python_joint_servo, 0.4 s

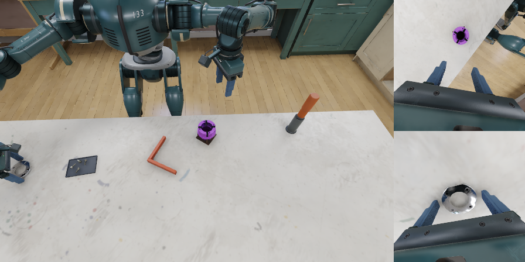R joints 79 47 -93 49 -89 77 -115, 565 -449 15, 0 0 -100, 89 46 0, 100. L joints 115 71 -93 105 -76 108 -33, 399 362 278, -1 0 -100, -94 -34 1, 60. Torso joints 323. Base. Camera 880 266 724, -56 0 -83, 2 100 -1
right.servo_j([1.372, 0.817, -1.618, 0.858, -1.551, 1.339, -2.009])
right.gripper.move(0.100)
left.servo_j([2.007, 1.234, -1.615, 1.835, -1.325, 1.891, -0.585])
left.gripper.move(0.060)
torso.move(0.323)
base.move(0.000, 0.000, 0.000)

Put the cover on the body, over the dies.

right.gripper.move(0.060)
